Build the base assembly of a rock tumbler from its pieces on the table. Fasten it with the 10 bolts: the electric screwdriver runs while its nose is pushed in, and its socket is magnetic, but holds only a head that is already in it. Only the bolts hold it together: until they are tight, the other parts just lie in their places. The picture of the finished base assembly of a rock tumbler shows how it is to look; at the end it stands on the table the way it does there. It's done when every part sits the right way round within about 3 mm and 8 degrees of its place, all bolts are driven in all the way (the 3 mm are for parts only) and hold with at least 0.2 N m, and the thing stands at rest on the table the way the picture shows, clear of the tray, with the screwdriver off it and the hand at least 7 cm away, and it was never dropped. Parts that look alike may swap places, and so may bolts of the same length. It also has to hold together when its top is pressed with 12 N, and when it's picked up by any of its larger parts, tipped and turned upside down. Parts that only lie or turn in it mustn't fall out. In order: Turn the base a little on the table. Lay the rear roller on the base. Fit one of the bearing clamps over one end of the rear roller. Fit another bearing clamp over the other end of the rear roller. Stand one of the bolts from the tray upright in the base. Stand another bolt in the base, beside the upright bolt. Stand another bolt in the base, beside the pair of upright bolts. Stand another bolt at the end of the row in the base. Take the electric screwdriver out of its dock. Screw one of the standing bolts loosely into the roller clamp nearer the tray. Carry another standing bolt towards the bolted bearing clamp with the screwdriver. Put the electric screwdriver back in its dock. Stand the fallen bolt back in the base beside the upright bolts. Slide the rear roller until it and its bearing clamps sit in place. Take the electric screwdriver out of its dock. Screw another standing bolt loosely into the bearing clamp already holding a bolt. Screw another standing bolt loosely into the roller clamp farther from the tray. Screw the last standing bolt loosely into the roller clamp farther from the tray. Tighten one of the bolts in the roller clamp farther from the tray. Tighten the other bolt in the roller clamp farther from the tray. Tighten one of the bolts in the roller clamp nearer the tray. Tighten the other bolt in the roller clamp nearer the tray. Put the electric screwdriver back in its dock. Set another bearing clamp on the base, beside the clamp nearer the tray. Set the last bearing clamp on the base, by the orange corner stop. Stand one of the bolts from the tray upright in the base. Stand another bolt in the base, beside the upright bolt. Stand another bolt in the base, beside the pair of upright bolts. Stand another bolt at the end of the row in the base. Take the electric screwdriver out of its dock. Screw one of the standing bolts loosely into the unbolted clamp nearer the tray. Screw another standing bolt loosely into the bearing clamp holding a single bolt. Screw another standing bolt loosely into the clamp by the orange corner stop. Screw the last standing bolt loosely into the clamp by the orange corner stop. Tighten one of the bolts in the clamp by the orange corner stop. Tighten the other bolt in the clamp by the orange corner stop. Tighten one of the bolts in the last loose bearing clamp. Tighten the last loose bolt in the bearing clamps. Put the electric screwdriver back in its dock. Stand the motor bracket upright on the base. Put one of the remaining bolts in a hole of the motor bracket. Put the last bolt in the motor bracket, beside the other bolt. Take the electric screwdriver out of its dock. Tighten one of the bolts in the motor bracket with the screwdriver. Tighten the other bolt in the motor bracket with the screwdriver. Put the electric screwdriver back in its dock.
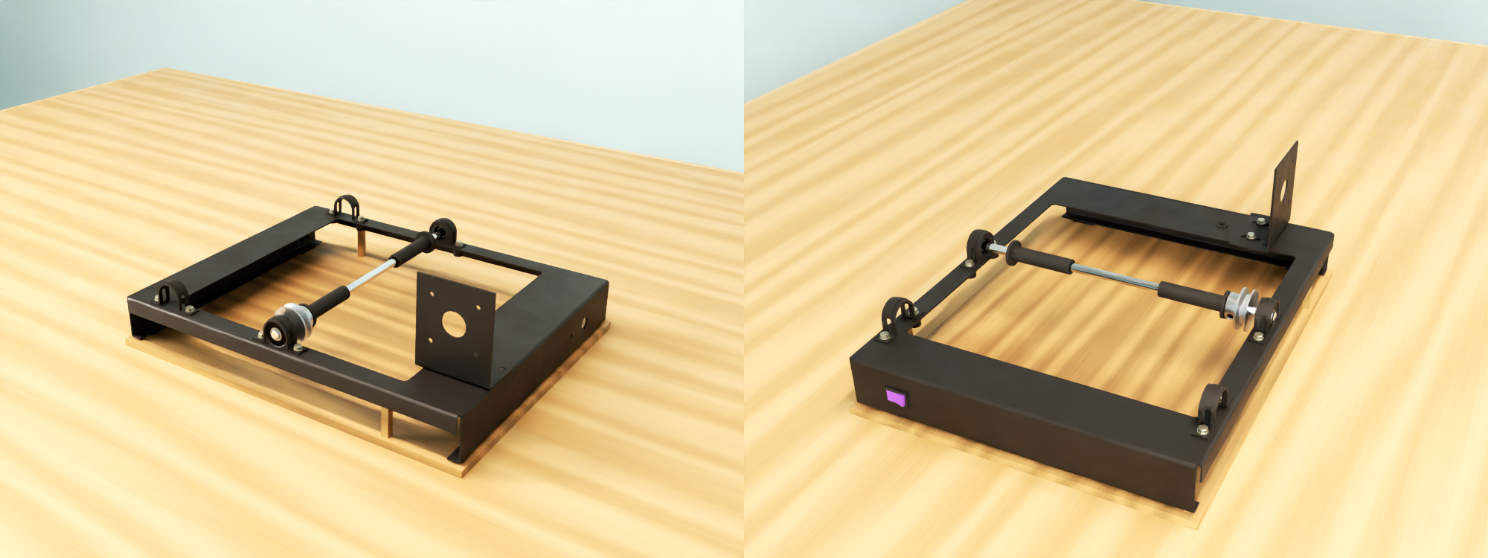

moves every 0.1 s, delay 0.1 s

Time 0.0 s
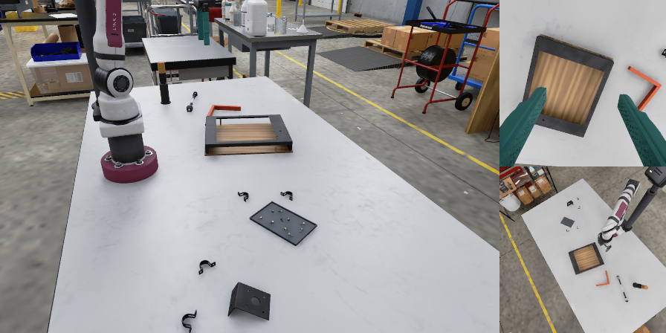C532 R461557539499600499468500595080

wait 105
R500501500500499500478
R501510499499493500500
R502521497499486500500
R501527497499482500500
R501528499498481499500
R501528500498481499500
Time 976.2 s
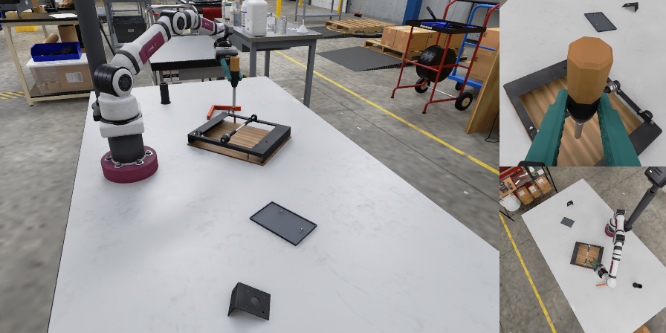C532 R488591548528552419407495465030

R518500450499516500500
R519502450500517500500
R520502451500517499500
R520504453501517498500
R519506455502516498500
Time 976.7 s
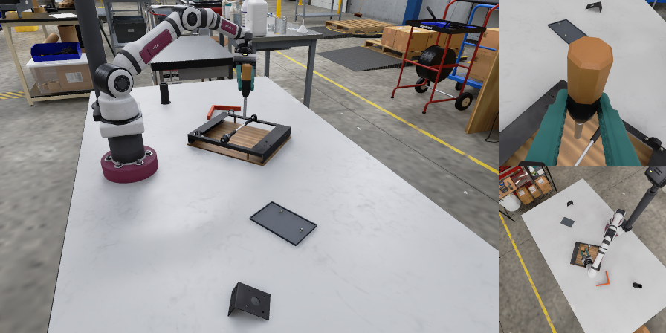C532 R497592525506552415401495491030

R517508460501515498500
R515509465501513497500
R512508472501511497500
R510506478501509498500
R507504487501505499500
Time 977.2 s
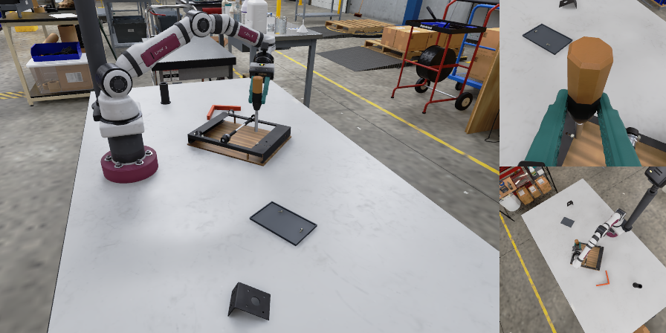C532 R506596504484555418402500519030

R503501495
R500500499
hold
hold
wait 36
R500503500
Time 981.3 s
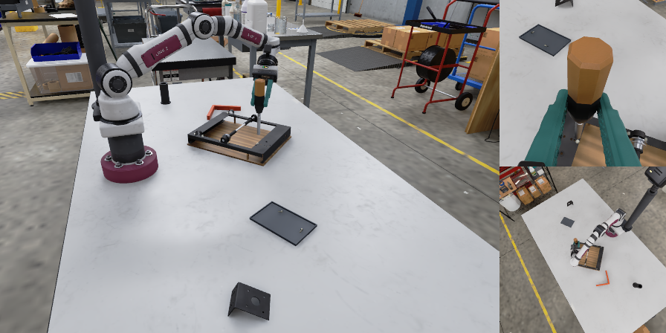C532 R507597502482556419402500521030

R499509500
R499512500
R499512500
R499509500
R499507501
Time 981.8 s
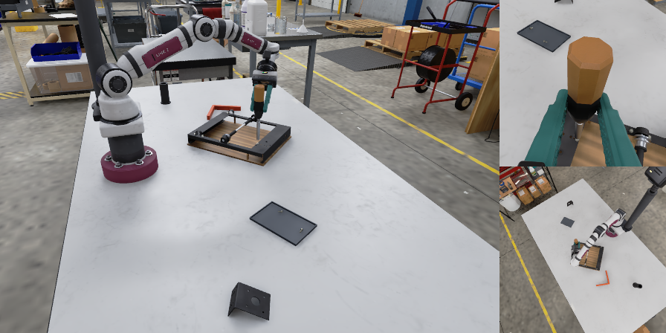C532 R507602501482555419402500521030

R500506501
R500505500
hold
hold
hold
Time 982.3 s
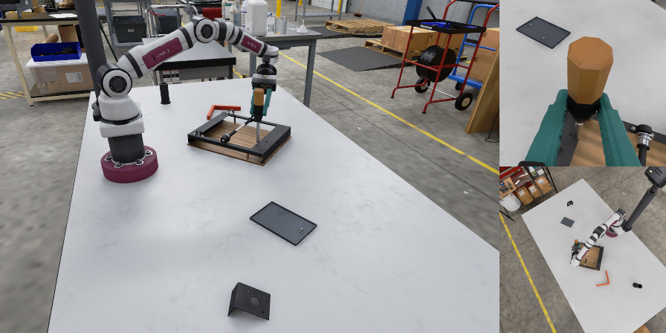C532 R506605501483556419402500521030

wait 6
R500500500
hold
R500500501
R500500501
R500501500
hold
hold
R501500500
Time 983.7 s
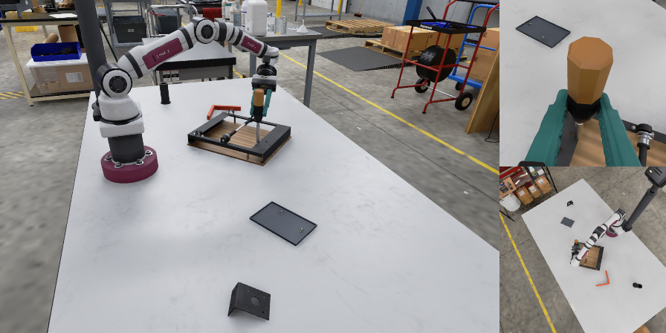C532 R507605502482556419402500521030

R501501500
R500501501
hold
hold
R499500500
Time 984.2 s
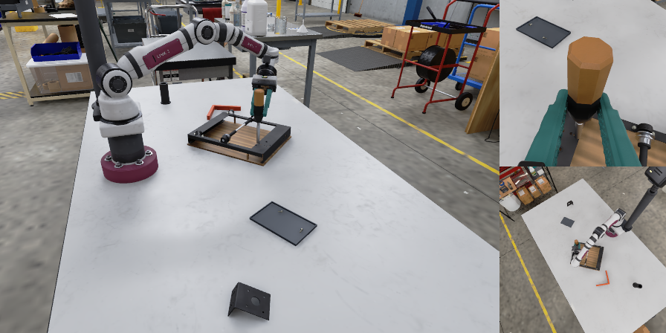C532 R507605502483555418402500521030

hold
R499501499
hold
R500500499
hold
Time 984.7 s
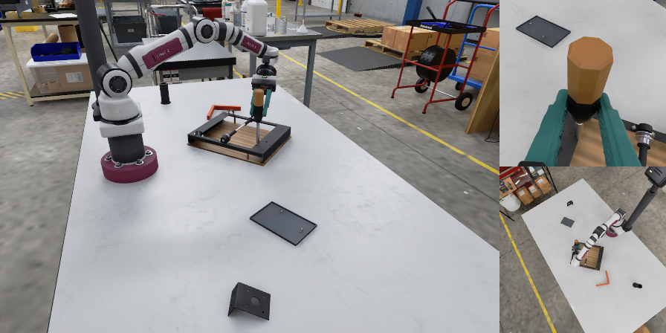C532 R506606502483556419402500521030

hold
R500501500
hold
hold
R500500500
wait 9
R500501500
R500502500
hold
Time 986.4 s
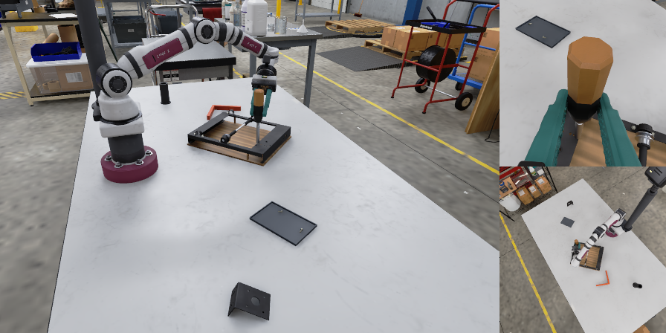C532 R506606502482556419402500521030

R500502500
hold
R500502500
hold
R500502500
hold
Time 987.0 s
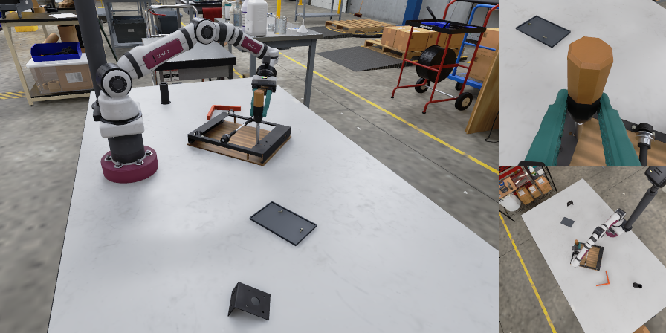C532 R506606502482555419402500521030

hold
R500502500
hold
hold
hold
hold
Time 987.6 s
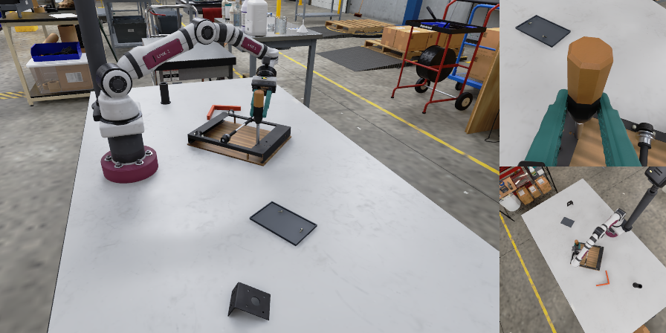C532 R506606502483555419402500521030

hold
hold
hold
hold
hold
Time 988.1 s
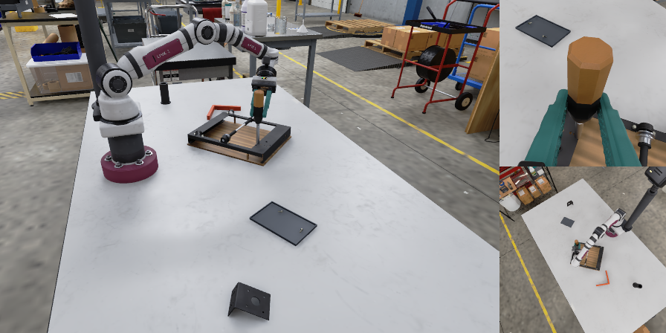C532 R506606502483555419402500521030

R500500500
R500498500
R500497500
R500495500
R500491500
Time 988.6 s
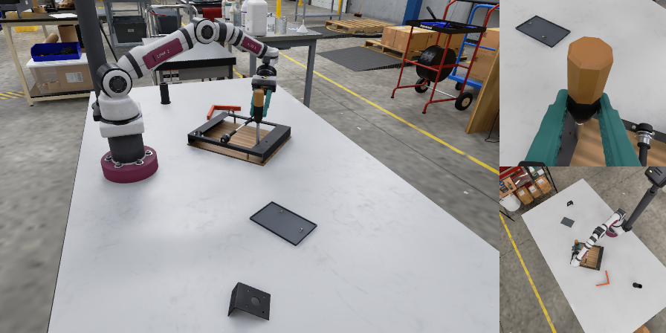C532 R506606502482556419402500521030

R500487500
R500483500
R500479500
R500484500
hold
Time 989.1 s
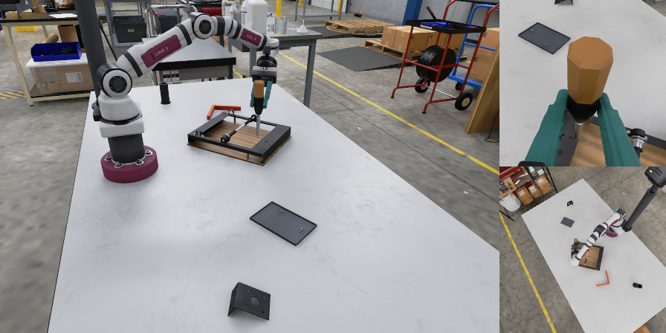C532 R507597502483556419402500521030

hold
hold
R500499500
hold
hold
hold
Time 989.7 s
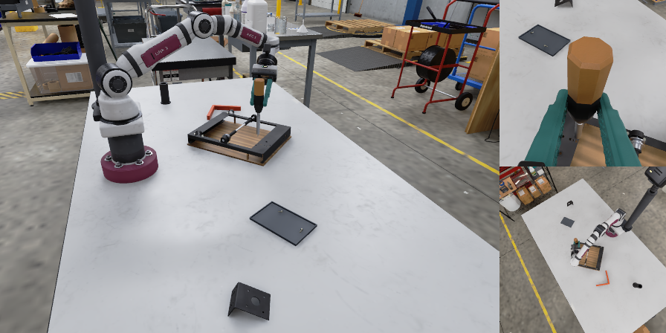C532 R506597502482556419402500521030

hold
hold
hold
hold
hold
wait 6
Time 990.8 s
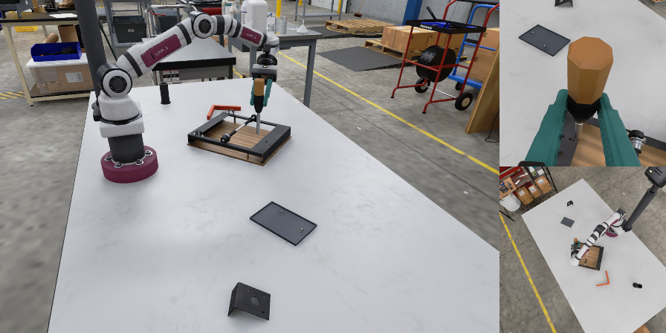C532 R507597502482556419402500521030

hold
hold
hold
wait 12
R500499502500499500500
R496498513499495501500
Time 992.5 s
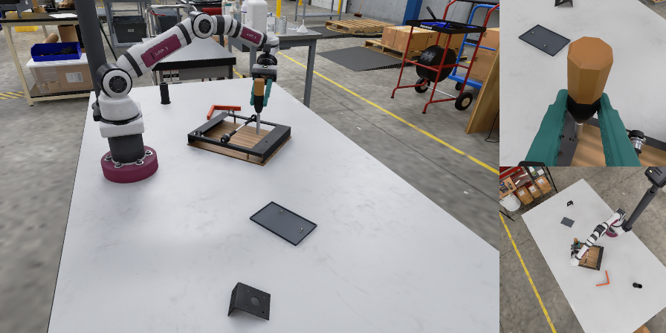C532 R507597502482556419402500521030

R491496525499490501500
R489494535499486502500
R488493541499485502500
R487494544499484501500
R485495545499483501500
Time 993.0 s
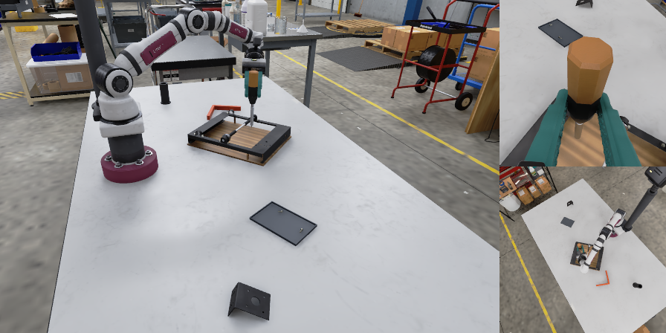C532 R502594518500554416400498499030

R485496544499483501500
R486497544500483501500
R486501545500484501500
R487504546501484500500
R488505544501485499500
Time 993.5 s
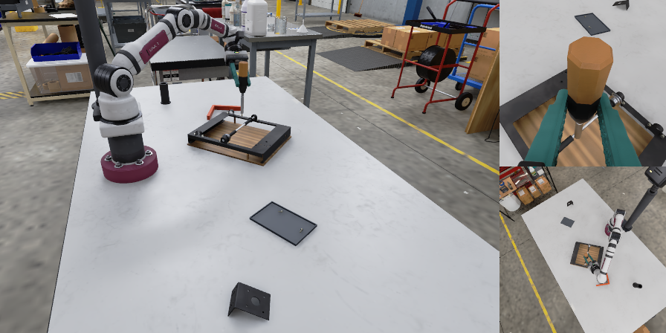C532 R494594542525553419405497469030

R488505542502487499500
R489506537502489499500
R491507531502490499500
R494507525502492499500
R495506519501495500500
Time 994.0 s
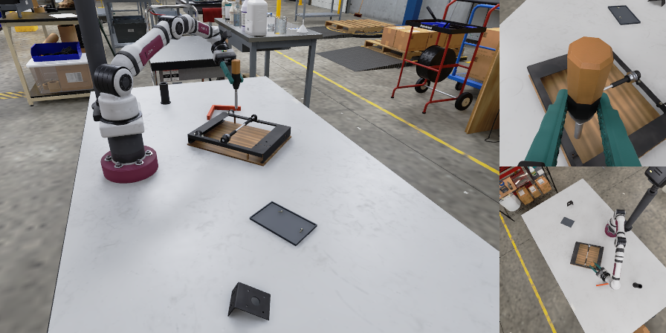C532 R488597561542554428414500449030

R498503510501497500500
hold
R500500501
hold
hold
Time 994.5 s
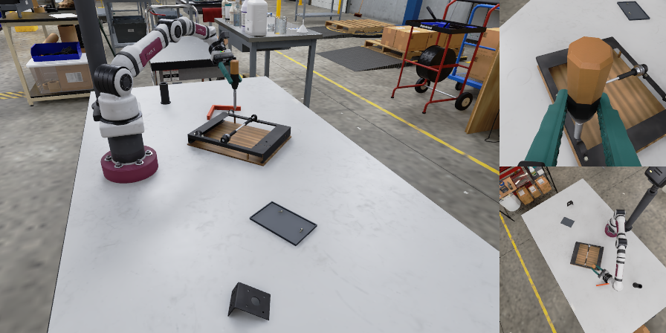C532 R487598565545555430416500446030

hold
hold
hold
hold
hold
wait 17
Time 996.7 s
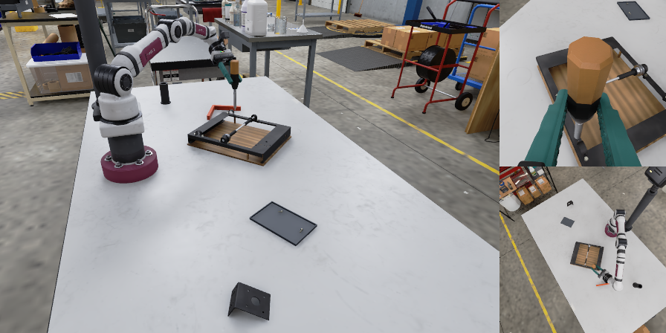C532 R487598565545555430416500446030

hold
hold
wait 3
R500502500
R500506499
R499508499
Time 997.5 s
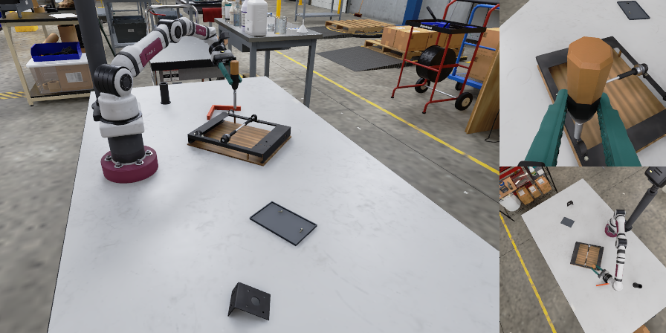C532 R487599565545555430416500446030

R499507500
R499505500
R500503500
R500502500
hold
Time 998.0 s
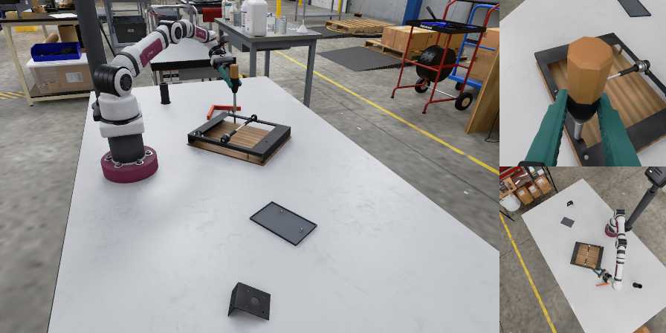C532 R487602565545555430416500446030

hold
hold
hold
hold
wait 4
R500501500
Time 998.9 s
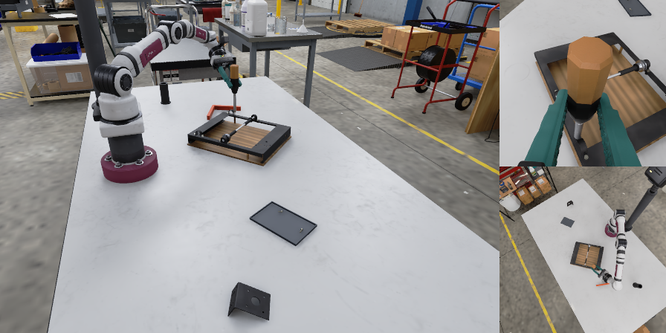C532 R487602565545555430416500446030

R500502500
hold
R500501500
hold
hold
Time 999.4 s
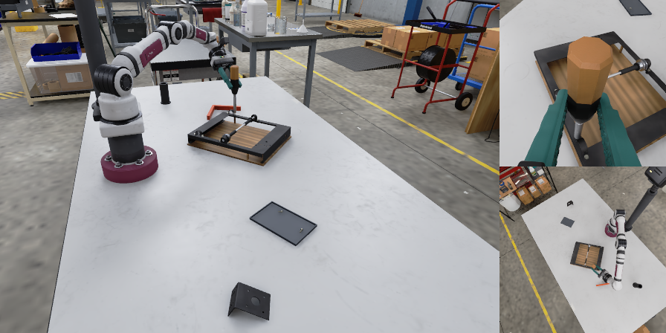C532 R487603565545555430416500446030

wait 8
R500500500
R500501500
hold
R499501500
hold
R500500500
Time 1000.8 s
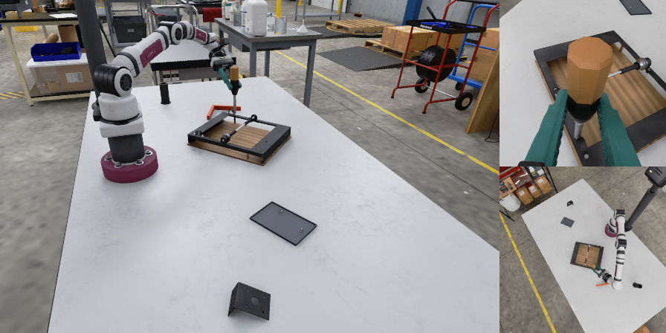C532 R486604565545555430416500446030

hold
R500501500
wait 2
R500500500
R500501500
R500501501
hold
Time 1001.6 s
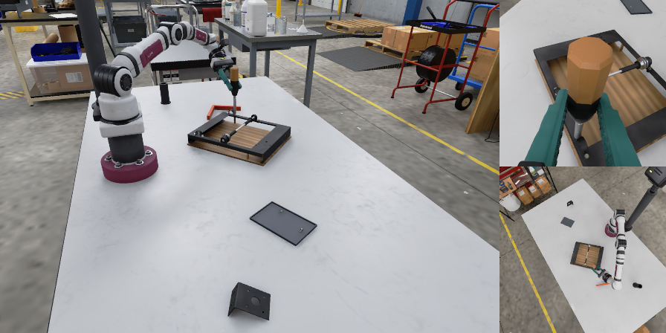C532 R487605565545555430416500446030

R501501500
R501500499
R501500499
R501500499
R500500498
